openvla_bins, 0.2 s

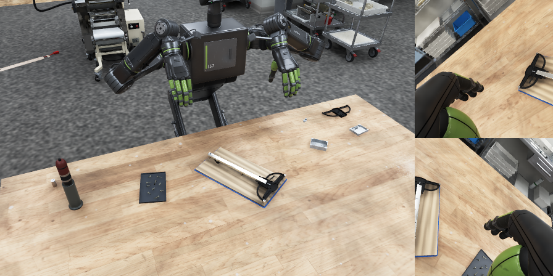R -85 -155 1155, -1 78 62, 38 58 -72, 96, tips 15 -12 123, 21 106 124, 4 106 125, -13 107 122, -28 104 102. L 265 -190 1215, -1 78 62, -38 -58 72, 96, tips 15 12 123, 21 -106 124, 4 -106 125, -13 -107 122, -28 -104 102. Base. Camera 907, 1 -79 -62

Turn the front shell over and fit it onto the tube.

128 116 118 128 128 128 255 128 128 128 128 128 128 128 128 128 128 128 128 128 128 128 128 116 119 128 128 128 255 128 128 128 128 128 128 128 128 128 128 128 128 128 128 128 128 128 128
